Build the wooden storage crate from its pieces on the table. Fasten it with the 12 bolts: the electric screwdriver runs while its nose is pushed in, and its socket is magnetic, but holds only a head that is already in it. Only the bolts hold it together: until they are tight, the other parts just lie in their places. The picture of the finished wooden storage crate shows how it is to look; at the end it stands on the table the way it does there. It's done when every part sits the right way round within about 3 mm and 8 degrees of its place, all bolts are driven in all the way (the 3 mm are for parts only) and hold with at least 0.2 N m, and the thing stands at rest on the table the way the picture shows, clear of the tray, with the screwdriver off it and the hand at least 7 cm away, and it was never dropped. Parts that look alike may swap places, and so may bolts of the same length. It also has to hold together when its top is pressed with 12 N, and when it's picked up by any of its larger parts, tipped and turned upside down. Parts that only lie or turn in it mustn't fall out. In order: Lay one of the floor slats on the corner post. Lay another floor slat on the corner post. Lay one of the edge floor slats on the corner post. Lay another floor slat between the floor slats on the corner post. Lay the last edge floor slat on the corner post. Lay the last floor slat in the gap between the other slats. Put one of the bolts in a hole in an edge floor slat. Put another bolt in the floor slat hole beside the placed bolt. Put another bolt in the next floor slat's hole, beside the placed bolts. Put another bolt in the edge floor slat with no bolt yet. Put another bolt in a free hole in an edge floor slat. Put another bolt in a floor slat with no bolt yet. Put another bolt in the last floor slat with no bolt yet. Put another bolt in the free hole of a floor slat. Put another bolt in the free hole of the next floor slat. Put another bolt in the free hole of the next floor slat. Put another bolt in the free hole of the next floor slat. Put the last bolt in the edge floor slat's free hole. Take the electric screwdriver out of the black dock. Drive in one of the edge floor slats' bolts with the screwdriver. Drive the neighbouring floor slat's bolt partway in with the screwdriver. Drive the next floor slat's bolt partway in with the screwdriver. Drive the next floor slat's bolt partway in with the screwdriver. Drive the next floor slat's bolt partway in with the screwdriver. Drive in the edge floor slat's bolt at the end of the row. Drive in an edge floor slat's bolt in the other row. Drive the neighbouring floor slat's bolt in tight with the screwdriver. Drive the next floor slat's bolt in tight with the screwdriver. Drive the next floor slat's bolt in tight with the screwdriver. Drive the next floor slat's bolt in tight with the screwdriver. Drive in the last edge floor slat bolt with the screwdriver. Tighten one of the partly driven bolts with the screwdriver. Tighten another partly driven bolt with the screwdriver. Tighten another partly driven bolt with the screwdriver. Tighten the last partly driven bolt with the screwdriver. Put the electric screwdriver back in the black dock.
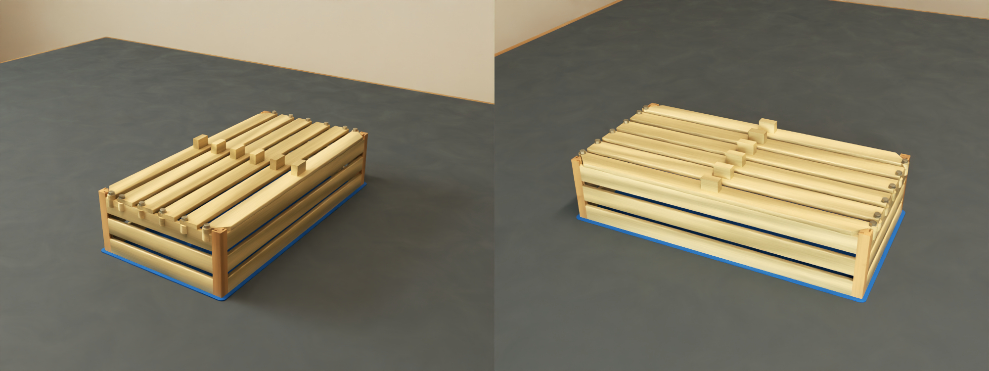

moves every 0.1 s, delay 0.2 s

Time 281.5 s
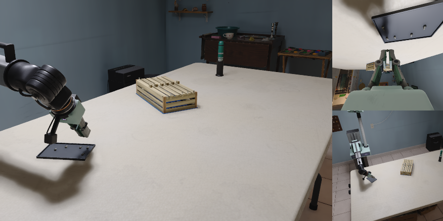C520 R442589467521583551407501536006e405542450

R521492526490521504500
R521492527490521505500
R522493527491521506500
R522493528492521506500
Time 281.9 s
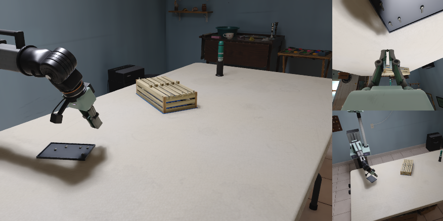C520 R449586475527590535418502557006e408536466

R522494528492521507500
R523494528492521507500
R523495528493521508500
R524495528493521508500
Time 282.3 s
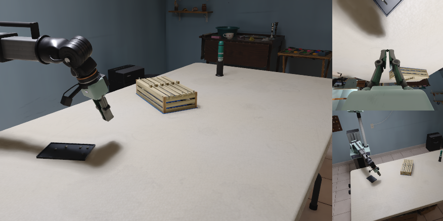C520 R456584484526595519435503576006e415532481

R524495528494521509500
R523495528494521509500
R523496527495522510500
R522496526496522510500
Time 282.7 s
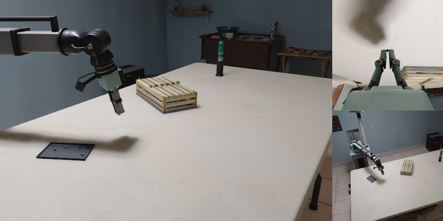C520 R464582493519598506455503589006e426529495

R523496526497521511500
R523497526497521511500
R524496527498521511500
R524496527498521511500
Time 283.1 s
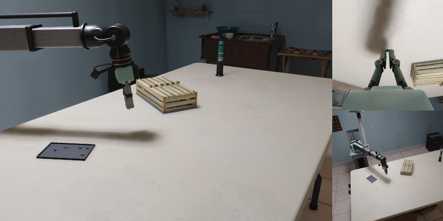C520 R471581502507600498479503598006e440527507

R524495527499521511500
R523495526500521511500
R523496526500521511500
R524496525501521511500
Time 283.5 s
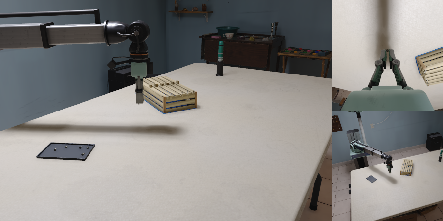C520 R479580511493600497503503600006e455525516

R525497526502521511500
R525497526503521511500
R525498525504521510500
R524498524504521510500
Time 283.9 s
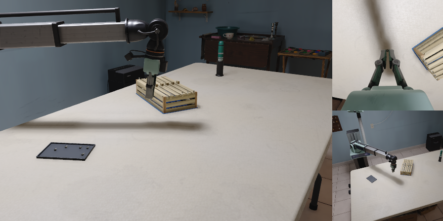C520 R486579519480598502528504596006e471525521

R523498524504521510500
R523497524505521510500
R523498525506521509500
R523499525507521509500
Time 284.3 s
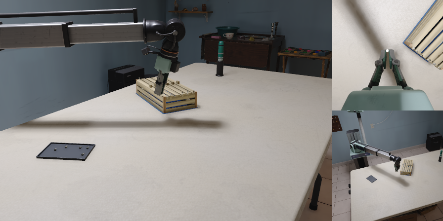C520 R494578528470595513550504586006e484526523

R523500525507521509500
R523501524508521508500
R521502523508520507500
R520503521507518506500
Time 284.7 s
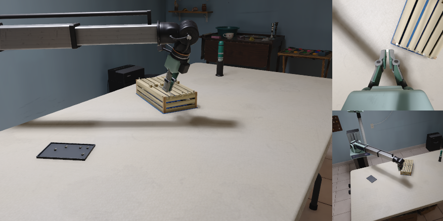C520 R501578536466590529570504571006e495528523

R517504519507516505500
R515506516506514504500
R511508513506513504500
R508510509505511503500
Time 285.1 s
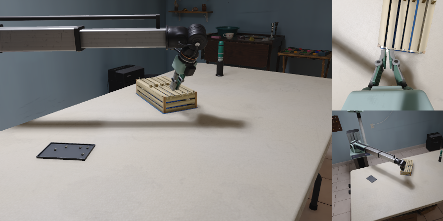C520 R507580543467584542582504556006e500532522

R505510506504508502500
R503510502503505501500
R502508501501503500500
R501507500
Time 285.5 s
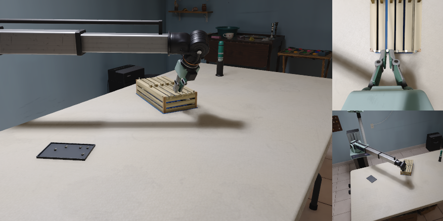C520 R508583546470581550588504548006e501536521

R500505500500501500500
R500504500
R500503500
R500502500
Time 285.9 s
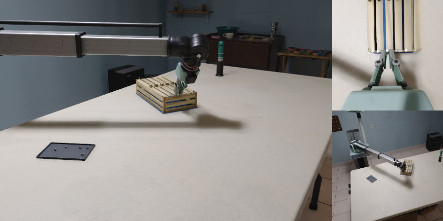C520 R509585546470581551589504546006e501538520

hold
R500502499
hold
R500501500
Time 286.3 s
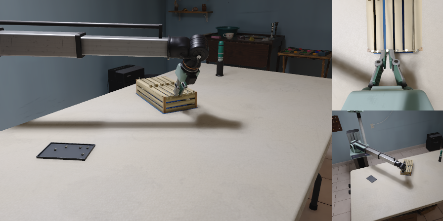C520 R509586546470581551589504546006e501539520

hold
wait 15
R500501500
R500503500
R500505500
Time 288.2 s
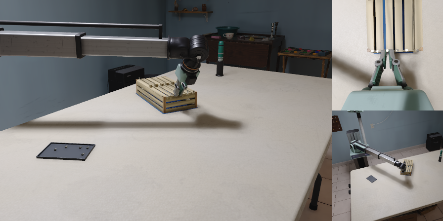C520 R509586546470581551589504546006e501539520

R500505500
hold
R499502500
hold
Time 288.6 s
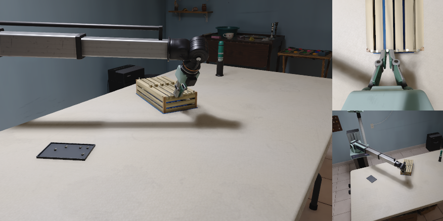C520 R509588546470581551589504546006e501540520

hold
hold
hold
hold
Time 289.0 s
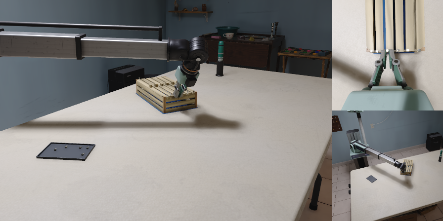C520 R508588546470581551589504546006e501541520

hold
hold
hold
hold
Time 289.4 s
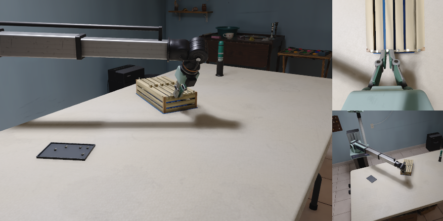C520 R508588546470581551589504546006e501541520

hold
hold
hold
hold
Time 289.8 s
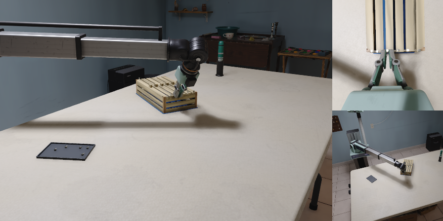C520 R508588546470581551589504546006e501541520

hold
hold
hold
hold
hold
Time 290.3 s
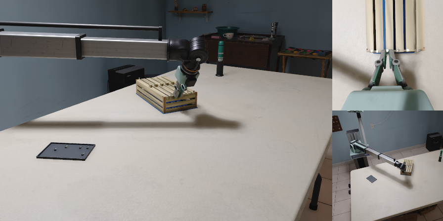C520 R508588546470581551589504546006e501541520

hold
R500500500500500500515
R500500500500500500505
hold
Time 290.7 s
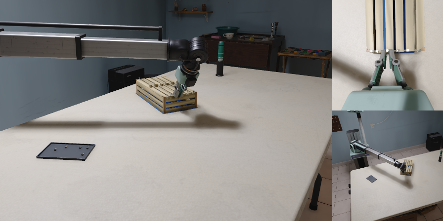C520 R508588546470581551589504546006e501541520

hold
R500498500
R500493500
R499487499
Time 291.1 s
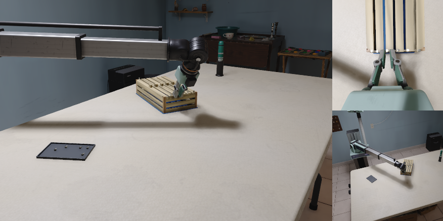C520 R508588546470581551589504546011e501541520

R495479496501501500500
R489476489502503501500
R479478478504504502500
R470484468505506502500
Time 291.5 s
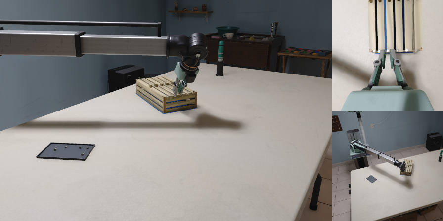C520 R507582545471580552589503545011e499536519

R463491459506507502500
R458497455506507502500
R456502454506507502500
R456505455506508502500
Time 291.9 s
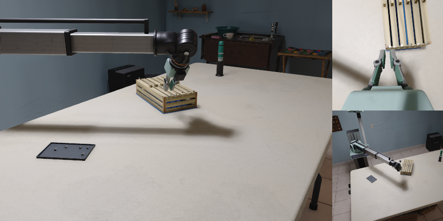C520 R495578532473576559592503538011e486534504

R456506456507508502500
R456507455507508502500
R455508454507507502500
R455508454507507502500
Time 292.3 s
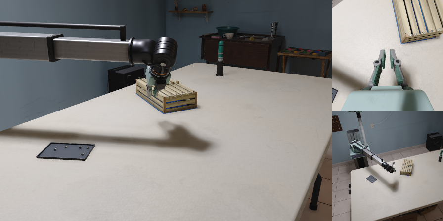C520 R480580517478571567595502530011e469538486

R455508455506508502500
R456509455506508501500
R456510454506508501500
R457510453507508501500
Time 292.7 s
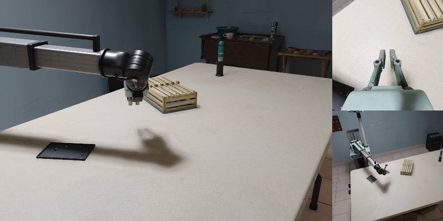C520 R464583502483565574598502521011e451543470

R457509453507508501500
R458508454507507501500
R458510456506507501500
R461512459506507500500
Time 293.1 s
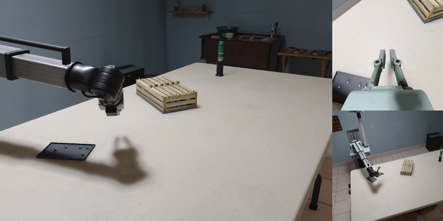C520 R449586486490558581599501511011e434549453

R464513463505506500500
R467515467505506500500
R472516472504505500500
R477516477504504500500
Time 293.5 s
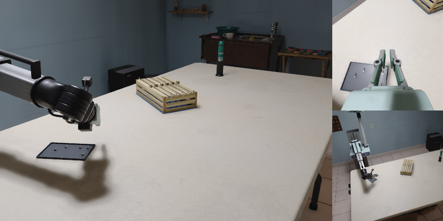C520 R436591473497553585600501504011e418556440

R483517483503503500500
R489516488502503500500
R494514493
R497511497501501500500
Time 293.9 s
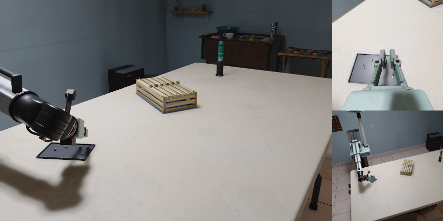C520 R429596467501549587600500499011e410562433

hold
hold
hold
hold
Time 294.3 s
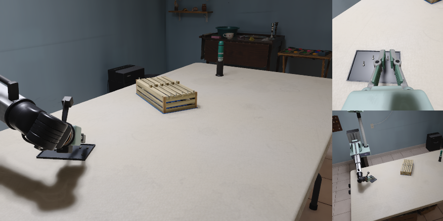C520 R428599466502548588600500498011e409565432

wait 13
R500501500
R500504500
R500507500
R500508500
R500508500
R500508500
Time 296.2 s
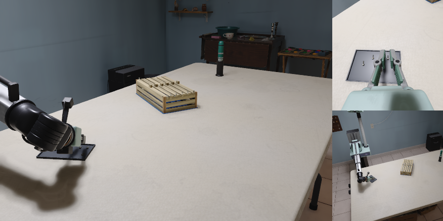C520 R428601466502548588600500498011e409567432

R500507500
R500506500
R500504500
R500503500
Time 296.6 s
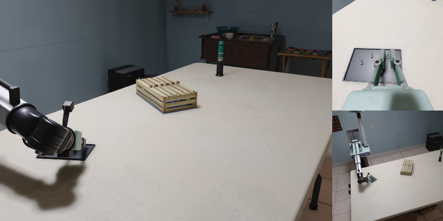C520 R428603466502548588600500498011e409569432

R500502500
R500501500500500500489
hold
hold
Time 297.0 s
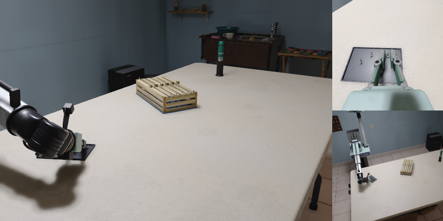C520 R428604466502548588600500498011e409570432

hold
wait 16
R501495500
R501489501499500501500
R502481506497499501500
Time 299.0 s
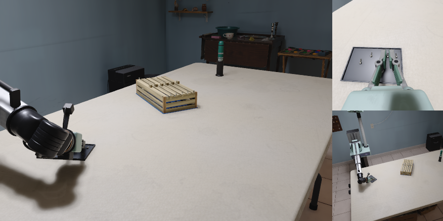C520 R428604466502548588600500498006e409569432

R503476513494498500500
R506475525492497500500
R509476536489496500500
R511479546487495500500
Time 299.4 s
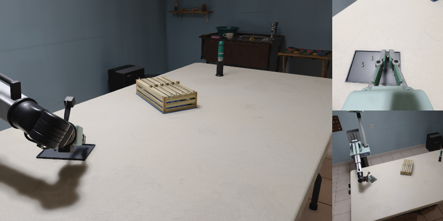C520 R429598468500552585600501499006e411561437

R512482553486495500500
R513485558485495499500
R514488560485495499500
R515489561485495499500
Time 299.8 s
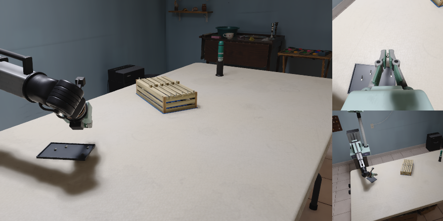C520 R433590484495564576600502505006e416549457

R515491560485495499500
R516493561485495498500
R516494561485494498500
R516494561486494498500
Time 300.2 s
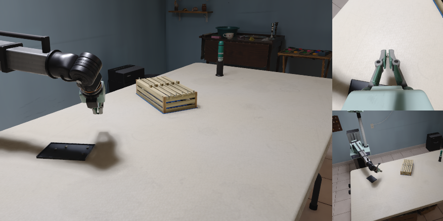C520 R439586505492577563599502511006e422540482

R516493561486495498500
R516493561485495497500
R516493561485495497500
R516494561485494497500
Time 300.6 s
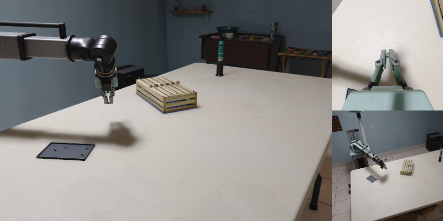C520 R444584526489587548598503517006e428533507

R516494561486494497500
R515495562486495496500
R515494562486495496500
R514493562485495496500
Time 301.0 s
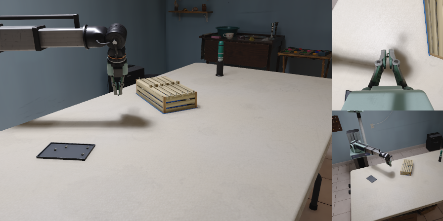C520 R450582547490595531597503523006e433528534

R513492561485495496500
R513492561485494496500
R513493562486494495500
R514494562486494495500
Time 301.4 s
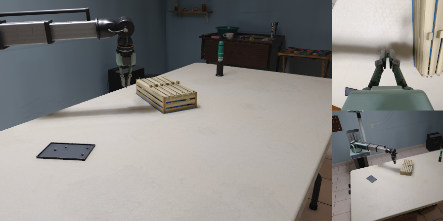C520 R455579568493599513596503529006e436524561

R514495562486495495500
R514495561486495495500
R513496559486495495500
R513497556487495494500
